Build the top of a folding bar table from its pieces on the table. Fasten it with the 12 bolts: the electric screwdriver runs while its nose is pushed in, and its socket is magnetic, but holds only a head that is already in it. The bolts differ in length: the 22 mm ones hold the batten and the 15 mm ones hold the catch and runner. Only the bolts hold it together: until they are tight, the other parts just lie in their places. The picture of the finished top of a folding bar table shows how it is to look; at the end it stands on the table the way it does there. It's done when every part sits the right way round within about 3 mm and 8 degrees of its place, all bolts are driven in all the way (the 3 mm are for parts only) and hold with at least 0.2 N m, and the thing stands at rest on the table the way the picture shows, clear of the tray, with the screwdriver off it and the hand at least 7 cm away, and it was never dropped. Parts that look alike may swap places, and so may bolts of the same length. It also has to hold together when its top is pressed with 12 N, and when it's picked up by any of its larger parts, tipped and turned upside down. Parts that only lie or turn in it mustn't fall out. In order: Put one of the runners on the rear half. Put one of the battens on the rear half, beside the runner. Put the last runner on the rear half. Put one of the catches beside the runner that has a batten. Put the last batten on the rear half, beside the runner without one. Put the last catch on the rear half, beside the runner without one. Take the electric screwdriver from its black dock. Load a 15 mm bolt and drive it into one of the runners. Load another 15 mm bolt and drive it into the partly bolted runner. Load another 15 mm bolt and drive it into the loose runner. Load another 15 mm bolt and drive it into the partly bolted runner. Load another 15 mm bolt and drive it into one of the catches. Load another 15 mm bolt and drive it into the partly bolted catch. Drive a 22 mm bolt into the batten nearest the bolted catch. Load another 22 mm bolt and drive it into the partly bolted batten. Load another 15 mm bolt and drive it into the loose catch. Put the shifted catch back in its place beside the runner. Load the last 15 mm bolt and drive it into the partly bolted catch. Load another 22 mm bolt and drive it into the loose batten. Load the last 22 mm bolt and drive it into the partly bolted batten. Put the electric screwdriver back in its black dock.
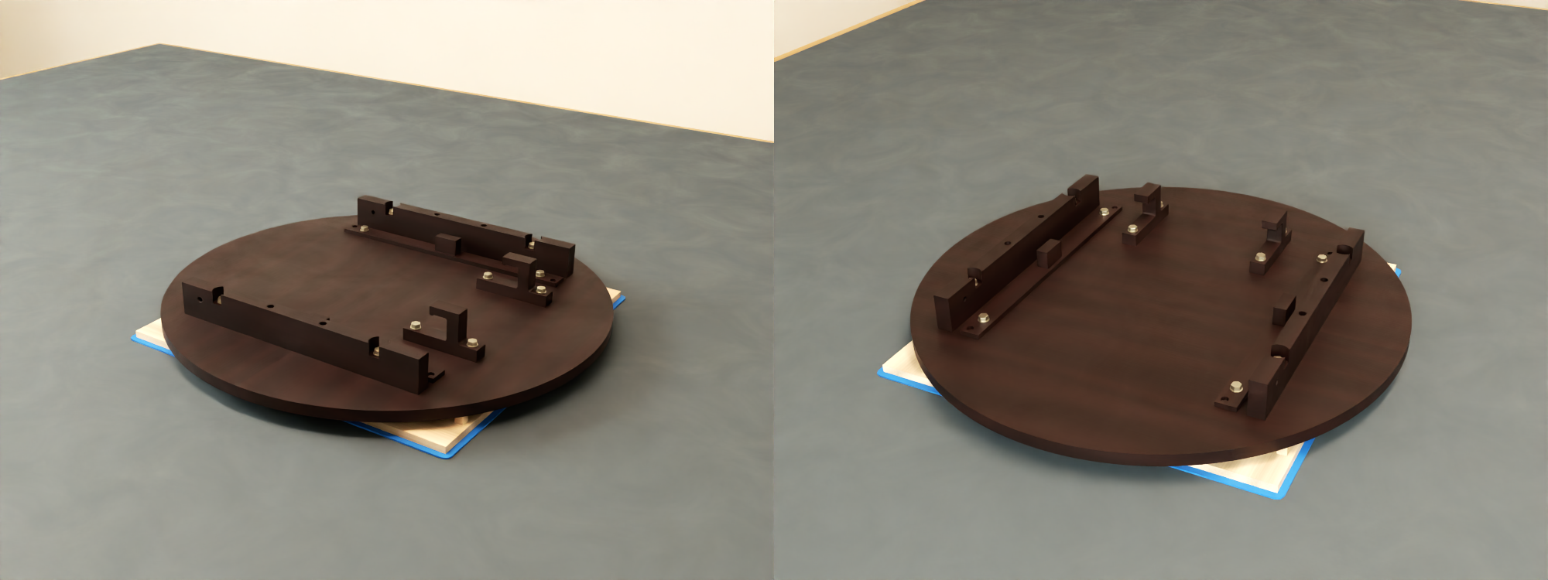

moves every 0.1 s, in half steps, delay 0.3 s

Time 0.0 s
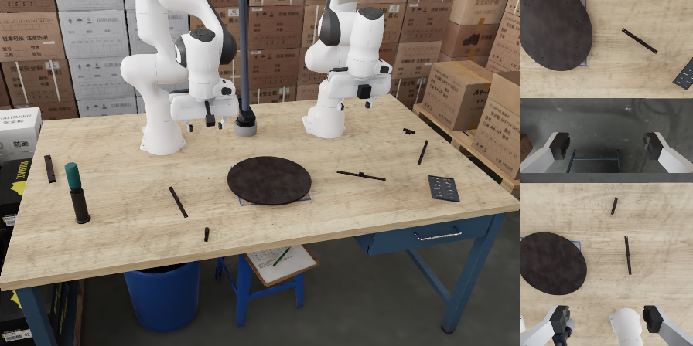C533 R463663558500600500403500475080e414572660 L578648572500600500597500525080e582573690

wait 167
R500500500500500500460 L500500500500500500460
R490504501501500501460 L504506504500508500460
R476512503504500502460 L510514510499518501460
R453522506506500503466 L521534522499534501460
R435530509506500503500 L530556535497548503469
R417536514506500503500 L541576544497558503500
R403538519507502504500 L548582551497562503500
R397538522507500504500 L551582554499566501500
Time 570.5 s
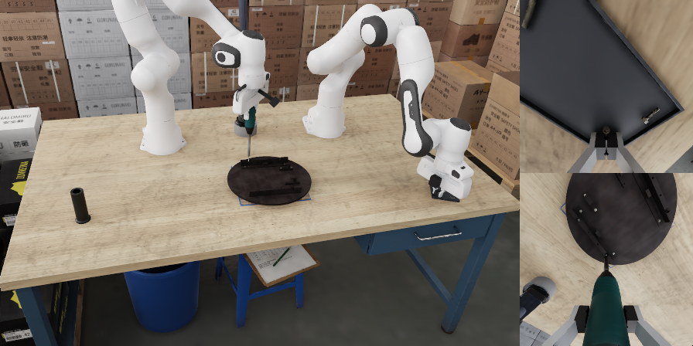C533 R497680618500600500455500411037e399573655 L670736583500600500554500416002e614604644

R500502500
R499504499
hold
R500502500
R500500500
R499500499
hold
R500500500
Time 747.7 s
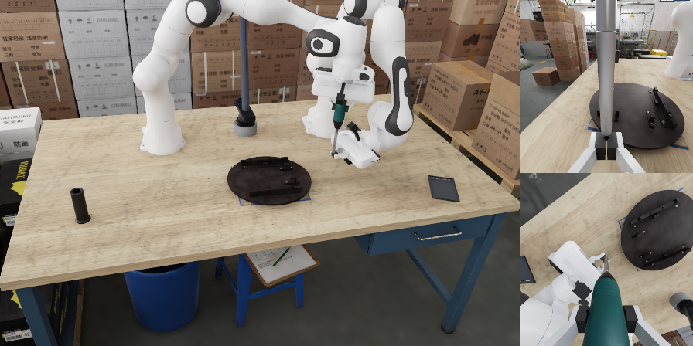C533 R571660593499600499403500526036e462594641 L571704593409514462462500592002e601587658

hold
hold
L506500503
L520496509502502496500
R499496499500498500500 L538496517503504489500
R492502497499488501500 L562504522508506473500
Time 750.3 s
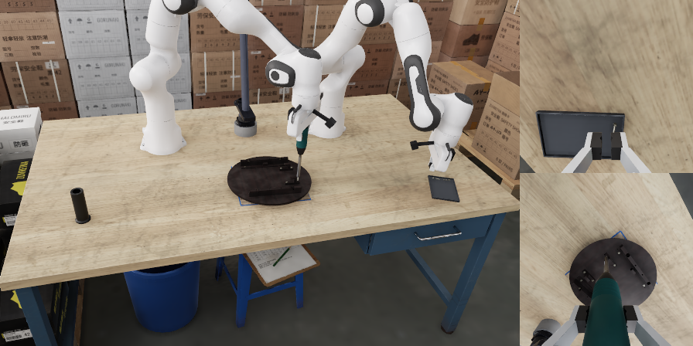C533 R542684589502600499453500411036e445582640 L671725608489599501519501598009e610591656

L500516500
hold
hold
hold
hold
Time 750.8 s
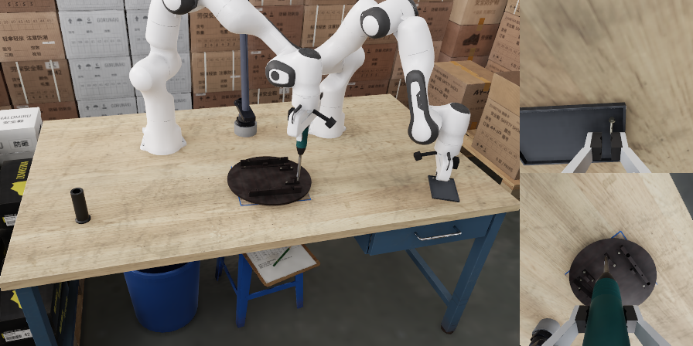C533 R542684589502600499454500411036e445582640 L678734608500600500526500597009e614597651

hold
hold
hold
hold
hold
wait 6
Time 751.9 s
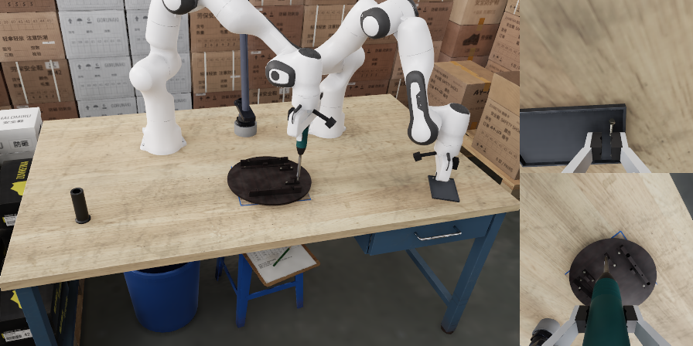C533 R542684589502600499454500411036e445582640 L678734608500600500526500597009e614598651

hold
hold
hold
hold
hold
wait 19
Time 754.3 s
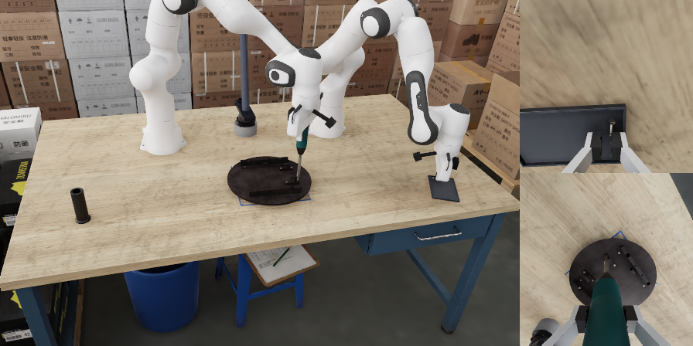C533 R542684589502600499454500411036e445582640 L678734608500600500526500597009e614598651

hold
hold
hold
hold
hold
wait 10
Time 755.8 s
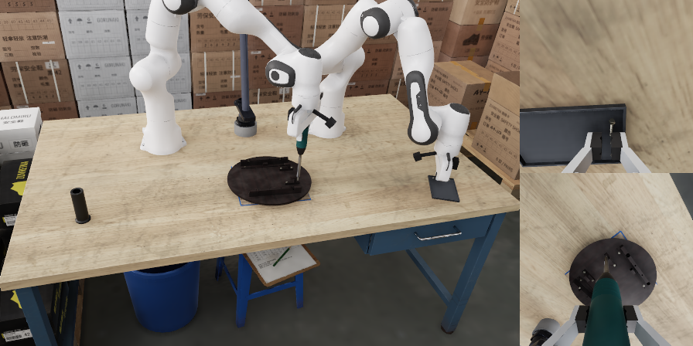C533 R542684589502600499454500411036e445582640 L678734608500600500526500597009e614598651

hold
hold
hold
hold
hold
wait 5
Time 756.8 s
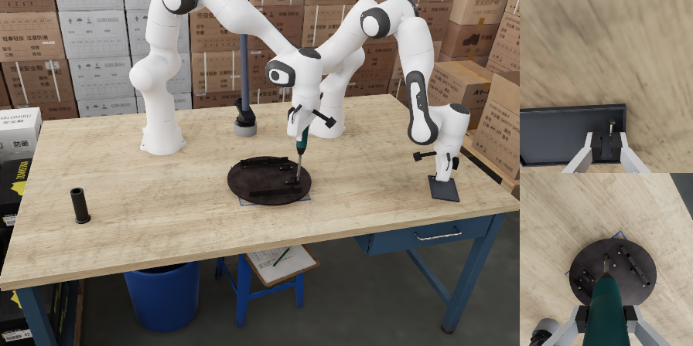C533 R542684589502600499454500411036e445582640 L678734608500600500526500597009e614598651

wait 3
R500500500 L498502504500494500500
R500502500 L494504511500490500500
R500504500 L494506511500490500500
L498506504
R500502500 L500506500
R499502499
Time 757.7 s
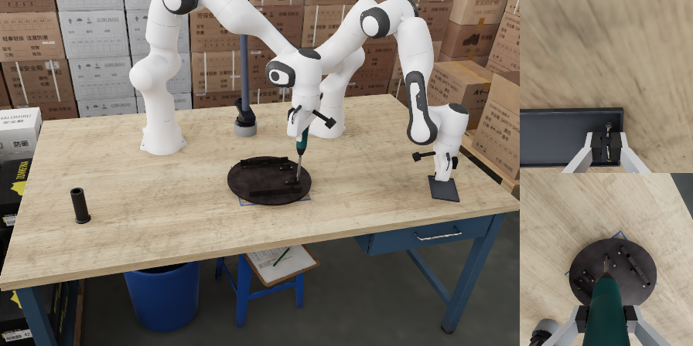C533 R542684589502600499454500411036e445582639 L677734609500600500521500598009e614597651

R499502499 L499502499
L499500496
R500500500 L500500494
L500500494
R500500500 L499500496
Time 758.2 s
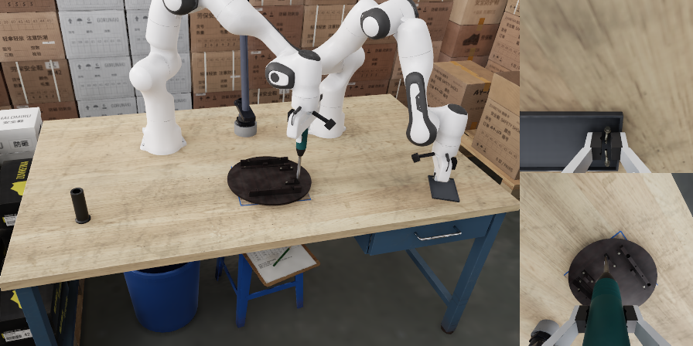C533 R542685589502600499454500411036e446583639 L677735609500600500520500598009e614598650

R500500500
L497498494
L497500494
L499500493
L500500494
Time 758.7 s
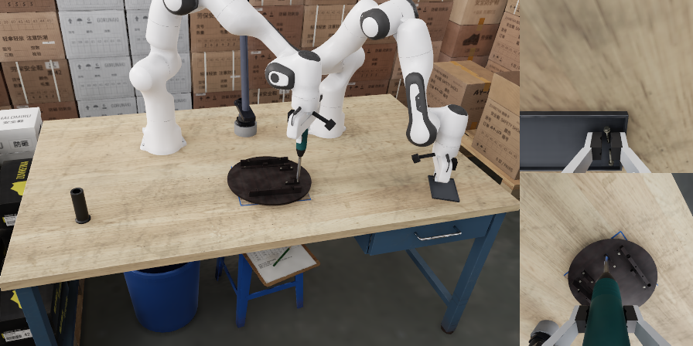C533 R542686589502600499454500411036e446583639 L677735608500600500520500598009e614598650

hold
hold
L500496500
L500492503500498500500
L504490504500472500500
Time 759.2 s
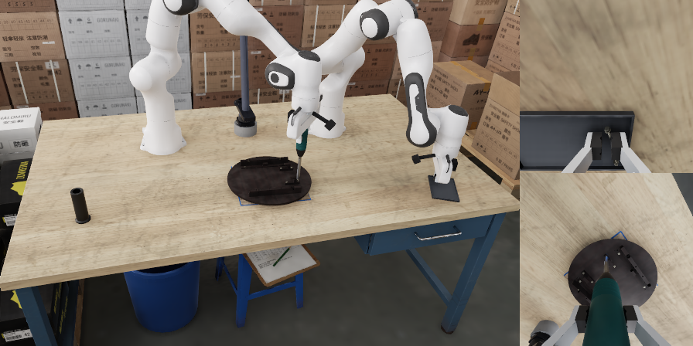C533 R542686589502600499454500411036e446583639 L676735607500600500520500598009e614598650

L510492505500440500500
L507494502500448500500
L503498500500476500500
hold
hold
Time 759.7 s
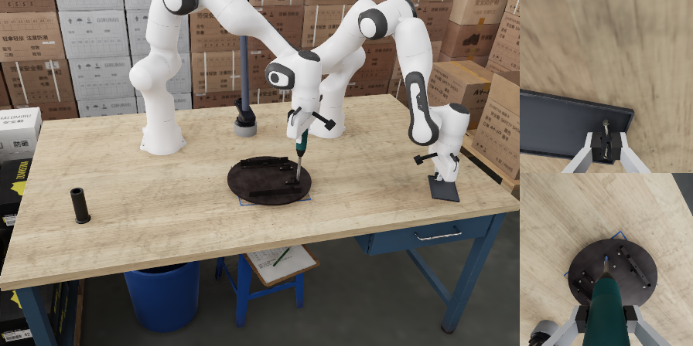C533 R542686589502600499454500411036e446583639 L677733607500600500493500600009e612598649

hold
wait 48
R500500500 L501504501500502500500
R500502500 L504508502500506500500
R500504500 L501512501
R500504500 L500510500
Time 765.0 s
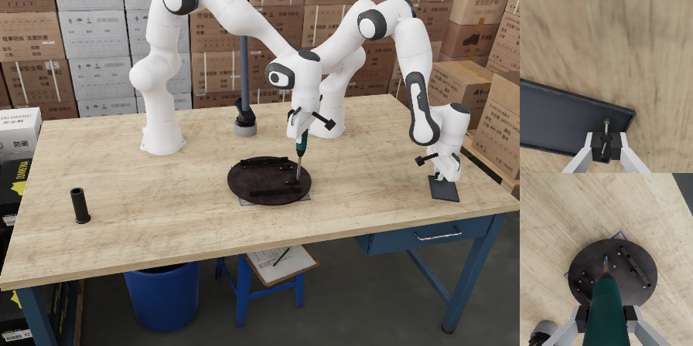C533 R542686589502600499454500411036e446583639 L678733607500600500489500599009e612598649

R500504500 L497508500
R500504500 L500506500
R499504499
L500502500
R500502500
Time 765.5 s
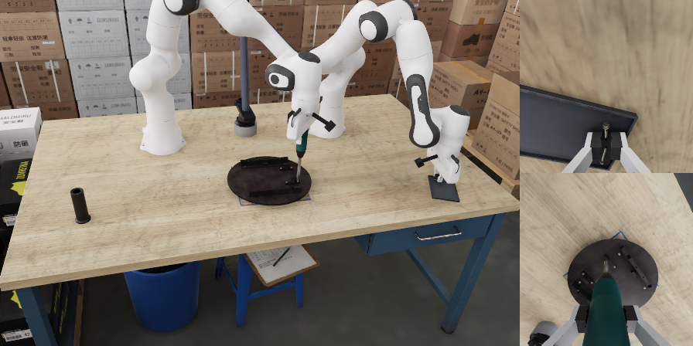C533 R542687589502600499454500411036e447583639 L678736608500600500491500600009e613599648

hold
R499502501 L500502500
hold
hold
hold
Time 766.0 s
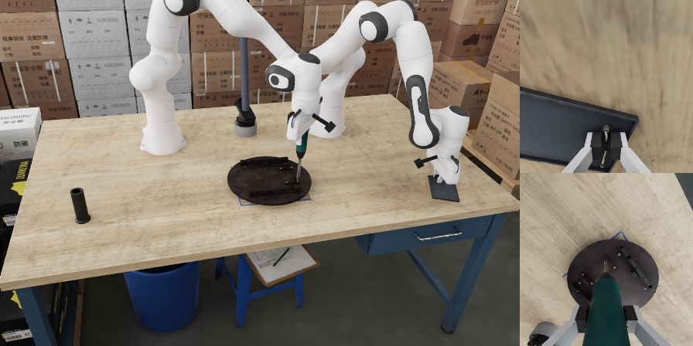C533 R542688589502600499454500411036e447583639 L678736608500600500491500600009e613600648

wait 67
L500500500500500500491
R500504500
hold
R500504500
R500504500
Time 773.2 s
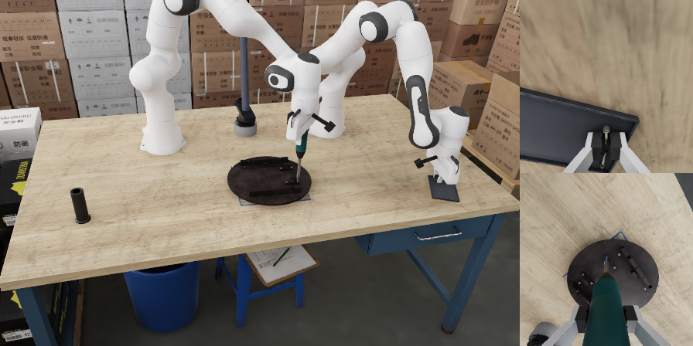C533 R542688589502600499454500411036e446583639 L678736608500600500491500600002e613600648

R500506500
R499508501
hold
R499508501
hold
R500508500
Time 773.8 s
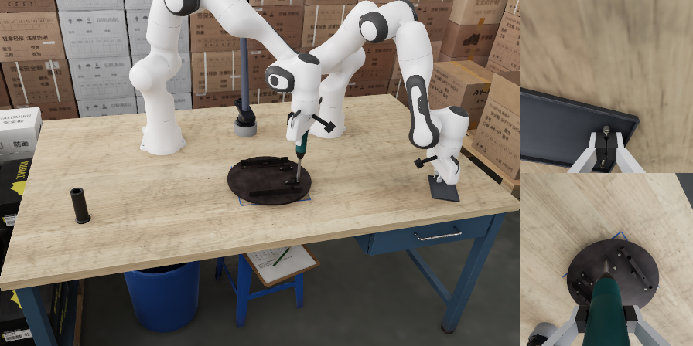C533 R542688589502600499454500411036e447583639 L678736608500600500491500600002e613600648

hold
hold
hold
hold
hold
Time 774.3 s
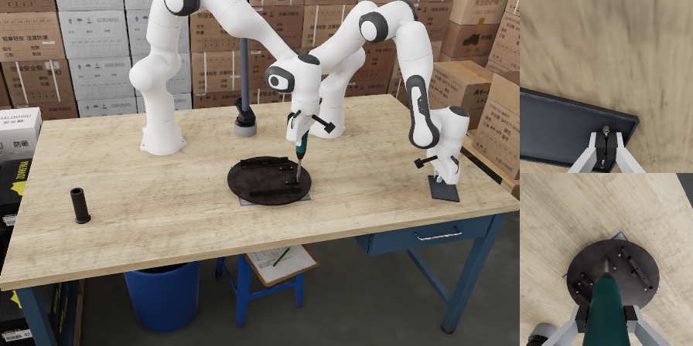C533 R542688589502600499454500411036e447584639 L678736608500600500491500600002e613600648

R497508500
hold
R500506500
R501506501
hold
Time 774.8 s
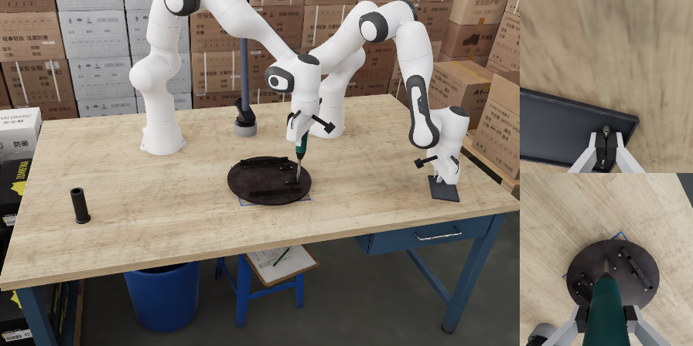C533 R542689589502600499454500411036e447584639 L678736608500600500491500600002e613600648

hold
hold
hold
hold
hold
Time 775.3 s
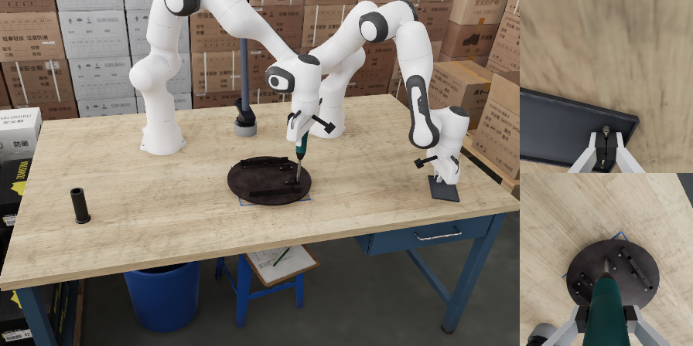C533 R542689589502600499454500411036e447584639 L678736608500600500491500600002e613600648

R500506500
R499506499
R499508499
hold
hold
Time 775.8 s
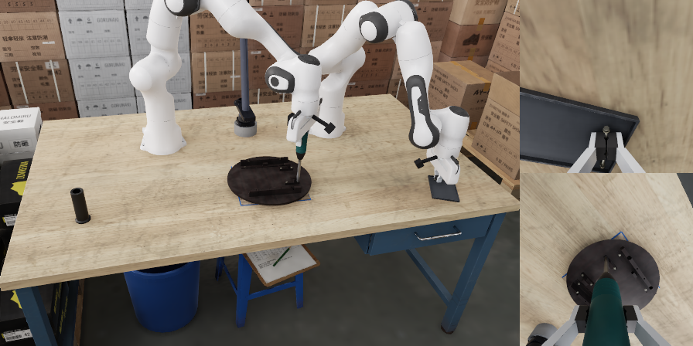C533 R542689589502600499454500411036e447584639 L678736608500600500491500600002e613600648

hold
hold
hold
hold
hold
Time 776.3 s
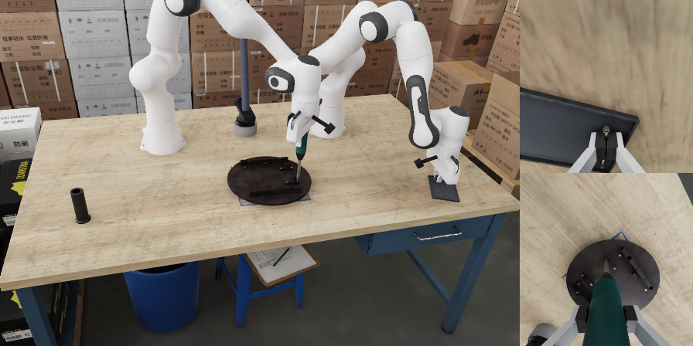C533 R542689589502600499454500411036e447584639 L678736608500600500491500600002e613600648

hold
R499508499
hold
R499506501
R499506501
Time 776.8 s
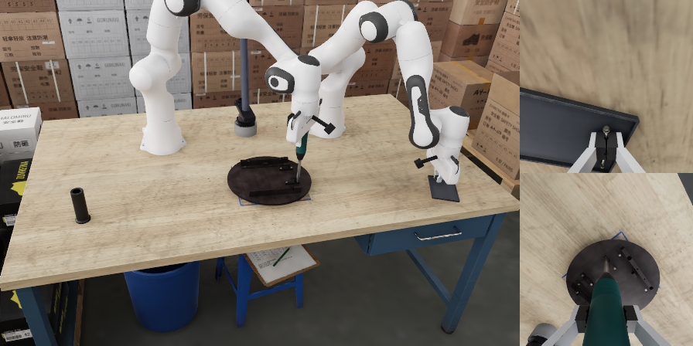C533 R542689589502600499454500411036e447584639 L678736608500600500491500600002e613600648

R497506500
hold
R499506499
hold
R499508499
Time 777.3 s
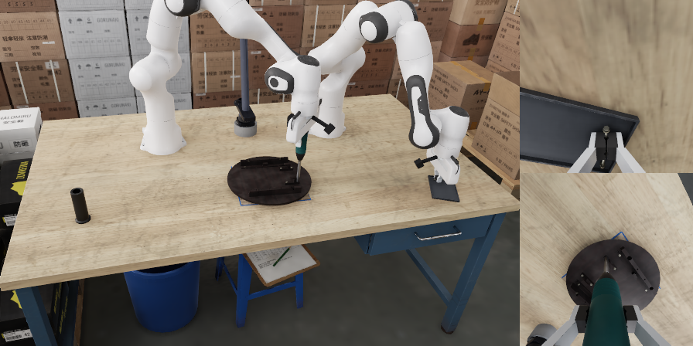C533 R542690589502600499454501411036e447584639 L678736608500600500491500600002e613600648

hold
hold
hold
R500508500
hold
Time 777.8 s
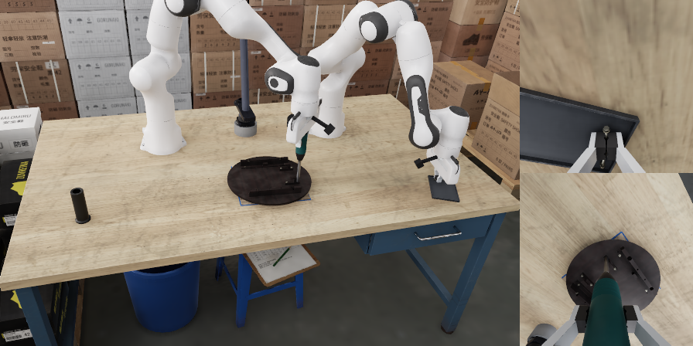C533 R542690589502600500454501411036e447584638 L678736608500600500491500600002e613600648

hold
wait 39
R499504499 L500498500
R500492500 L500484500
R501474501 L499468499499500501500
R503452503 L489454497497498508500
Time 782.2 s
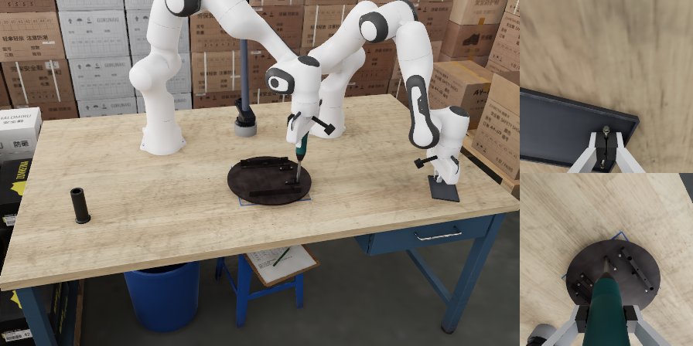C533 R542690589502600499454500411036e448584638 L678736608500600500491500600002e613600648

R507428502501500501500 L472448499497496517500
R531422501501500501500 L446444498495494524500
R558428500503500503500 L418448497495494530500
R573426505 L398458491495494532500
R575418510 L391468489493494534500
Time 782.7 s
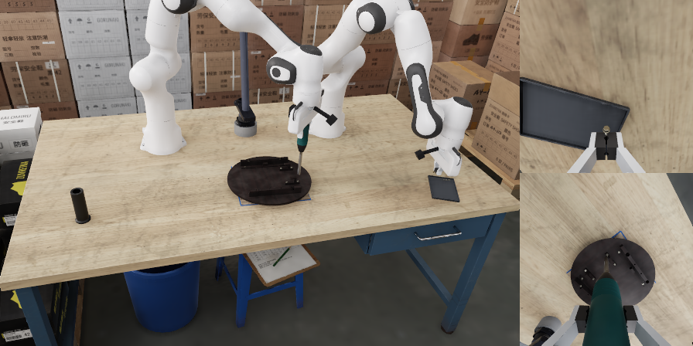C533 R543679589501600500454500411036e445582640 L674726607493600498489501599002e611594653

R572412515 L390478491492494535500
R566416518e534522504 L391482495492492538500
R558426515499500499500 L388486495490492539500
R549442512497500497500 L387486491490492539500
R532474505 L384486485489494541500
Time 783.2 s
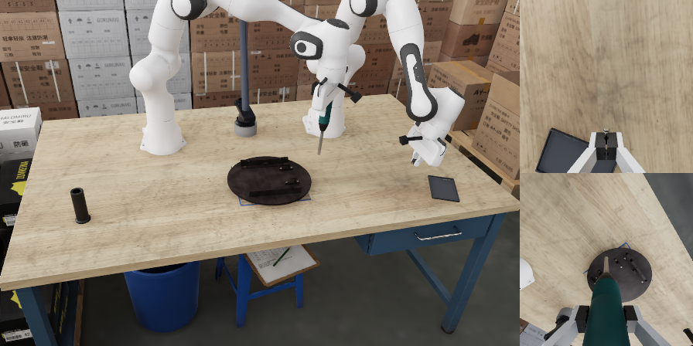C533 R561659592500600501454500411036e452586639 L647717605466593490483504598002e605584664

R517504503 L387486482490494542500
R507518502 L392486481489494543500
R504512502 L393484482489494543500
L392478481489492543500
L389474481489492543500
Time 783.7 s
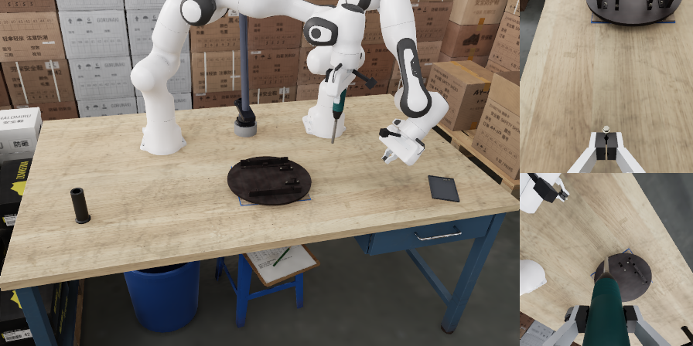C533 R570651594500600500454500411036e458591639 L618714602437575479474505597002e602582668

L390474479487494545500
L393476480487494545500
L397478481487494545500
L407478483487496542500
L430484489492496535500
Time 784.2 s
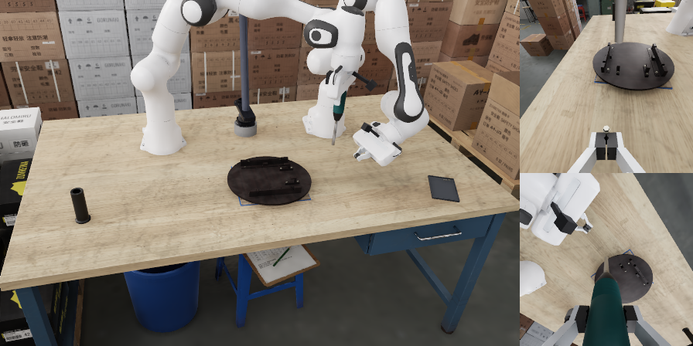C533 R570652594501600500454500411036e459591639 L590708597416544469467504594002e601582666

L453488494493496528500
L473494498495498518500
L486500500495500513500
L494502500498500507500
L499502501
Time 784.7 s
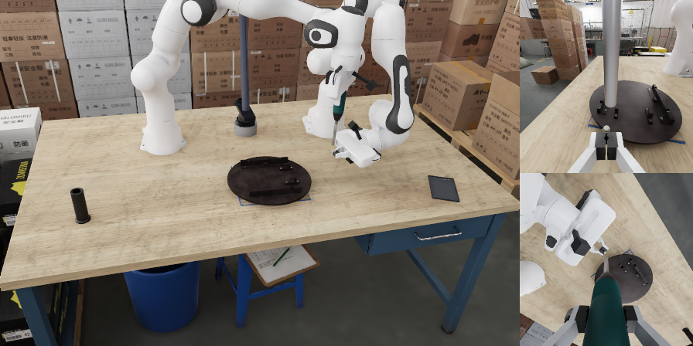C533 R570652594501600500454500411036e459591639 L571703594408514463463501593002e602586660

hold
hold
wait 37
R500504500
R503512500
R504520499
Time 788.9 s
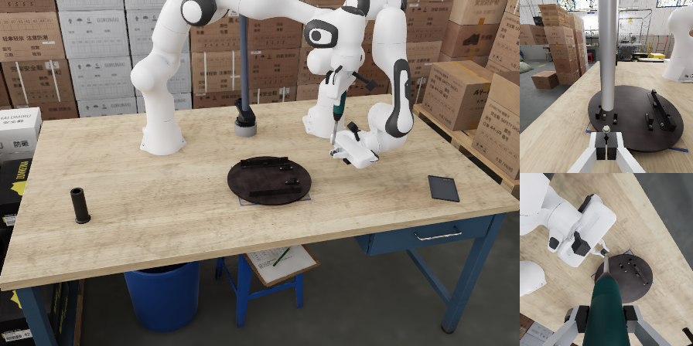C533 R570652594501600500454500411036e458591639 L570704594408510463463500593002e603588657

R504524499
R503522497
R501514499 L500498500
R501506499
R501502499500502500500
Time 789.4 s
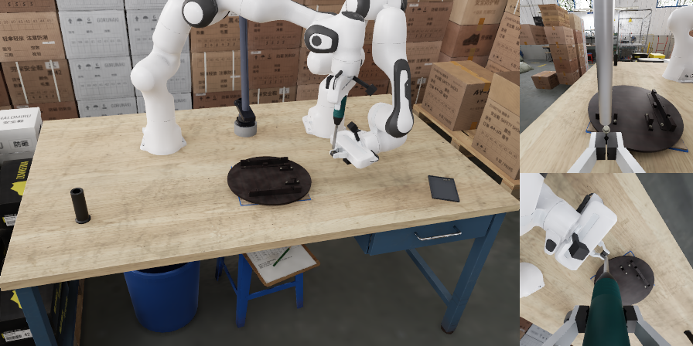C533 R571657594501600500454500411036e459592638 L570704594408510463463500593002e603588657

R500504500500510500500
R499502501500518500500
R498502504500526500500
R501502504500534500500
R503502503500542500500
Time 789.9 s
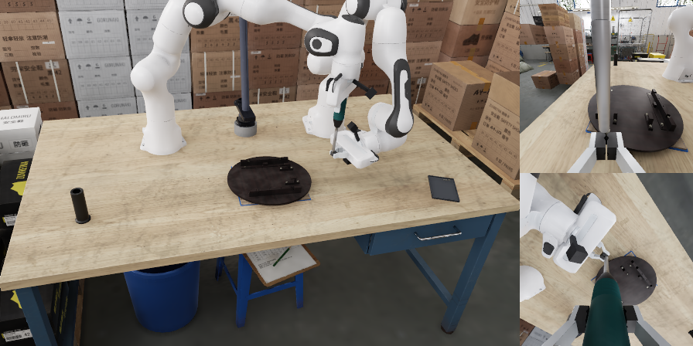C533 R571658593501600500450500413036e460593638 L570704594408510463463500593002e603588657

R501502499500548500500
R499502499500550500500
R499502499500550500500
R499504499500550500500
R499504499500552500500
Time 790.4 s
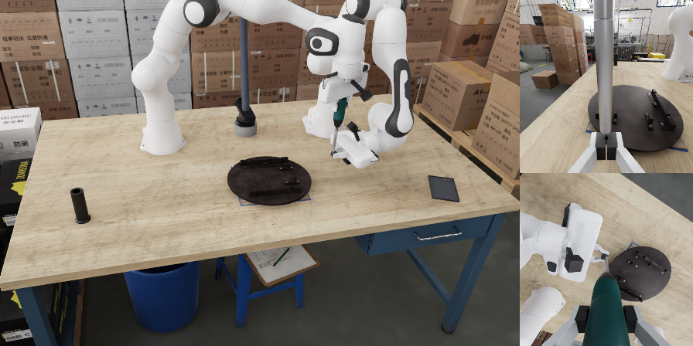C533 R571658594500600499422500437036e460593639 L570704594408510463463500593001e603588657

R500502500500552500500
R499502501499552501500
R500502503499550501500
R500502500500550500500
R500502500500550500500
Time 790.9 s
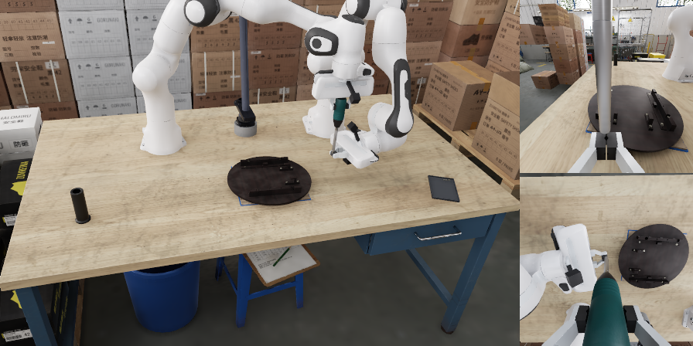C533 R571658594500600499402500480036e461593640 L570704594408510463463500593001e603588657

R500504500500552500500
R500504500500534500500
R500506500500504500500
R500506500500488500500e501500507
hold
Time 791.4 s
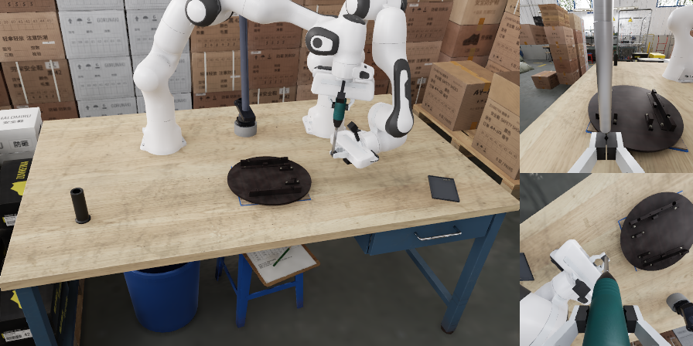C533 R571659594499600499404499527036e462593641 L570703594408510463463500593001e603588658

R500504500500498500500
R500504500500504500500
R500502500500504500500
R499502501500502500500
hold
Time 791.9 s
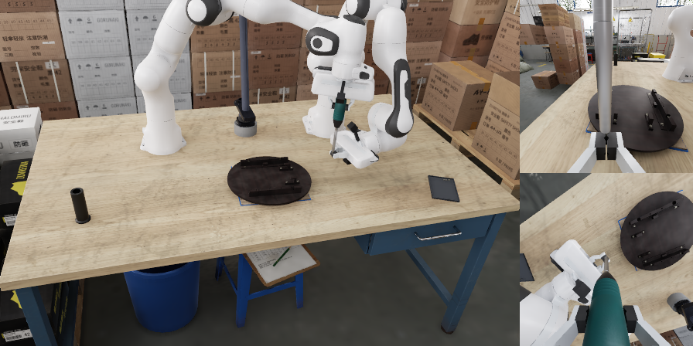C533 R571659594499600499403499524036e462593642 L570704594408510463463500593002e603588657

hold
R500504500
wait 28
R500502500
R501498501500500500500
R501494501
hold
hold
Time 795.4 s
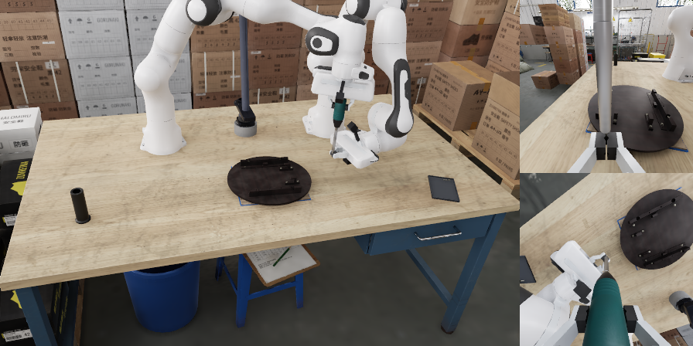C533 R571659594499600499404499527036e462593642 L570704594408510463463500593002e603588657

R500498500
R500500500500494500500
R500500500501486499500
R500500500501476499500
R501500501501468499500
R504500502500460500500
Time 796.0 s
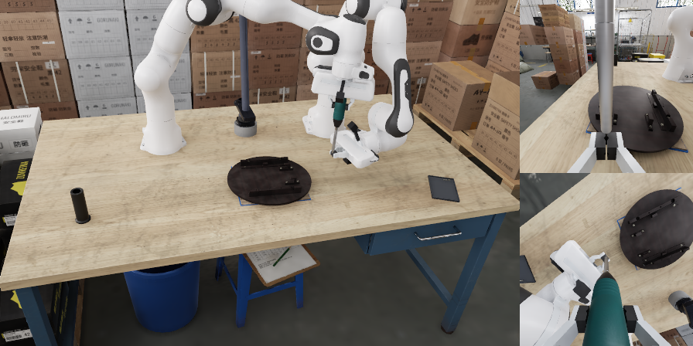C533 R571658594499600499403499525036e462593642 L570703594408510463463500593002e603587658

R503500500501454499500
R499500499501450499500
R499498499500448497500
R500498500500450497500
R500498500501450499500
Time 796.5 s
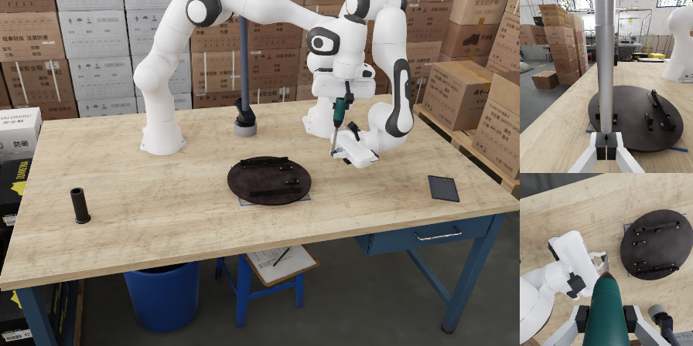C533 R571659594499600499400499494036e462593641 L570703594408510463462500593001e603588658

R500498500501450499500
R500498500500448500500
R500498500500450500500
R500498500500450500500
R500498500501450499500
